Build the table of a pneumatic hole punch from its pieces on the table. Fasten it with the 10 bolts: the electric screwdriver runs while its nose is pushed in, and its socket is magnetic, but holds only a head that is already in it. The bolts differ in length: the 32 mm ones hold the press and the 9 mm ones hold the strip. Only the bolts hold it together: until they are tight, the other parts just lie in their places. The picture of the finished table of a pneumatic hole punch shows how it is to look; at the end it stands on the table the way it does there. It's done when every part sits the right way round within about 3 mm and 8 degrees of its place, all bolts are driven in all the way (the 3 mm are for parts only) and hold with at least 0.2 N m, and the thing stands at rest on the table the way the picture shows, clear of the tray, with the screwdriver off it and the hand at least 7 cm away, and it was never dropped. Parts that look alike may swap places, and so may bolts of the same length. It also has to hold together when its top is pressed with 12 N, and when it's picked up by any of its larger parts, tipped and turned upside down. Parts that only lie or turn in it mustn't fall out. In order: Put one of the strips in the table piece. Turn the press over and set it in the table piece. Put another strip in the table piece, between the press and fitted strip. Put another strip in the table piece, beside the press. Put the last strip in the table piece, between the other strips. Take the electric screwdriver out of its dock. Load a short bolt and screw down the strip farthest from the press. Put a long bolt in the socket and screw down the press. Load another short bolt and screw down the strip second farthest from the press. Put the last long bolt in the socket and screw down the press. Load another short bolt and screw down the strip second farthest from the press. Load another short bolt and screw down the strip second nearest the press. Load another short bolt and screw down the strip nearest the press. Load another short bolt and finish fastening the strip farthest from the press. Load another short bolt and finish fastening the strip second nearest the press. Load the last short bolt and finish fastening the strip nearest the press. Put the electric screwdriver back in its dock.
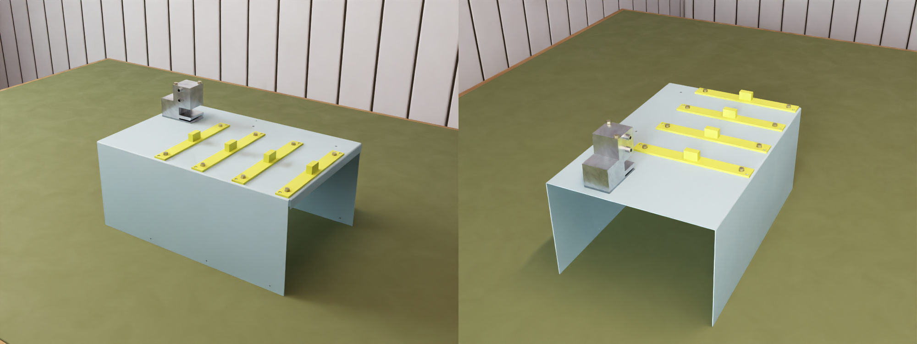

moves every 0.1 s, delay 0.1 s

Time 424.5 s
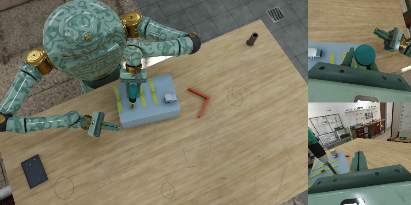C572 R458786315599503483483501401002e336761318 L474770349494579438401489495033e541753408

hold
hold
hold
hold
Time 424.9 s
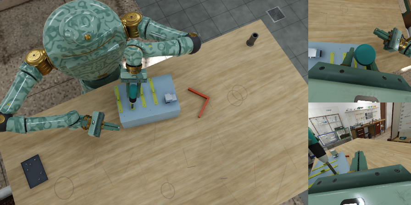C572 R458786315599503483483501401002e336761318 L474770348493578437401488496034e541754408

hold
hold
hold
hold
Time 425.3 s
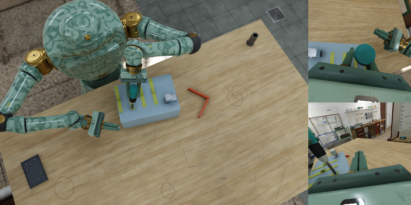C572 R458786315599503483483501401002e336761318 L475770349494578438401489496033e541754408

hold
hold
hold
hold
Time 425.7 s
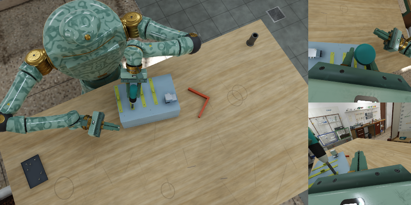C572 R458786315599503483483501401002e336761318 L475770349493578438401488496033e541754408

L501501501
L501500502
hold
hold
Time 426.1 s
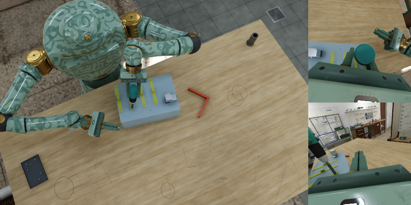C572 R458786315599503483483501401002e336761318 L475770349494578438401488496033e541754408

hold
L501500501
hold
hold
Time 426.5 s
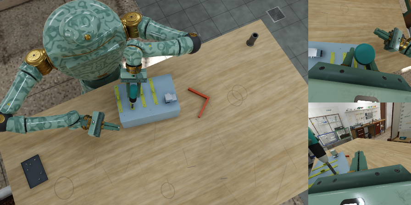C572 R458786315599503483483501401002e336761318 L475770349494578438401489495033e541754408

hold
hold
hold
hold
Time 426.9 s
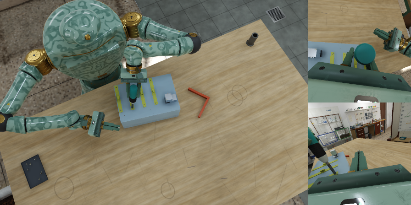C572 R458786315599503483483501401002e336761318 L475770349493578438401488496033e541754408

hold
hold
hold
L501501501
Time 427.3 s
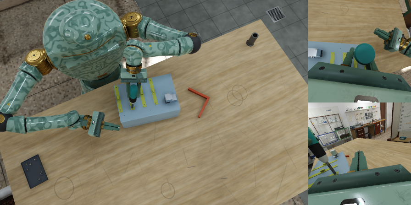C572 R458786315599503483483501401002e336761318 L475770349494578438401489495033e541754408

L501500501
hold
L501500501
hold
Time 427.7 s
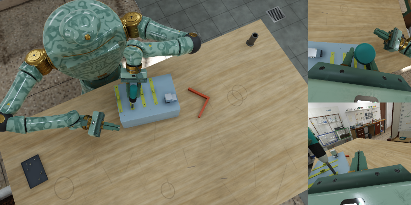C572 R458786315599503483483501401002e336761318 L475770349494578438401489496033e541754408

hold
hold
hold
hold
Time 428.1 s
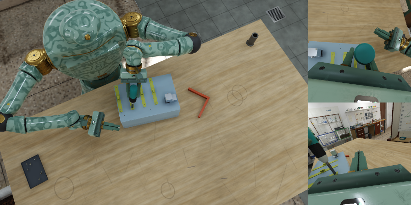C572 R458786315599503483483501401002e336761318 L475770349494579438401489495033e541753408

hold
hold
hold
hold
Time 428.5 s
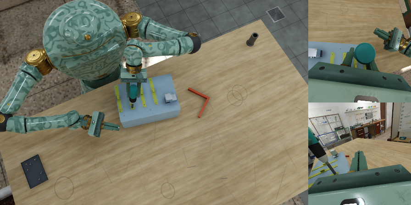C572 R458786315599503483483501401002e336761318 L475770349494578438401488496033e541754408

hold
hold
hold
hold
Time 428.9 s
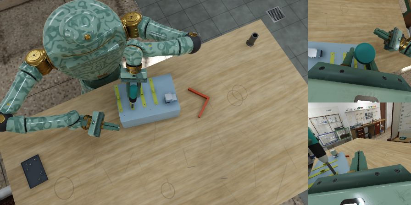C572 R458786315599503483483501401002e336761318 L475770349493578438401488496033e541754408

hold
hold
hold
hold
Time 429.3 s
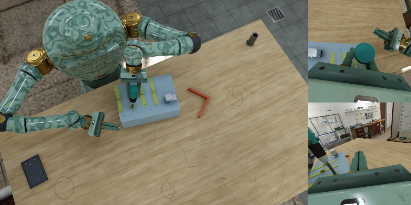C572 R458786315599503483483501401002e336761318 L475770349494578438401489495033e541754408

hold
hold
hold
hold
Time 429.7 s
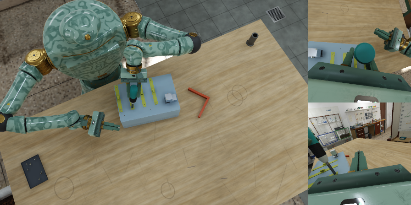C572 R458786315599503483483501401002e336761318 L475770349494578438401489496033e541754408

hold
hold
hold
hold
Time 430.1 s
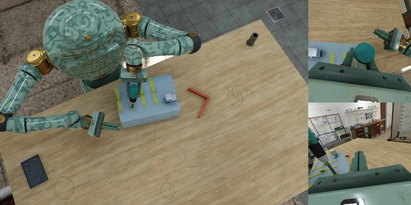C572 R458786315599503483483501401002e336761318 L475770349493578438401488496033e541754408

hold
hold
hold
hold
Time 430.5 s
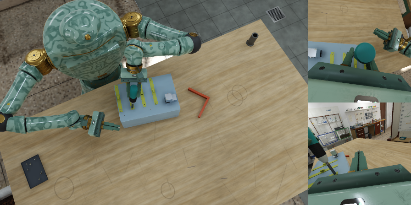C572 R458786315599503483483501401002e336761318 L475770349493578438401488496033e541754408

L501501500
hold
L501500501
L500501501
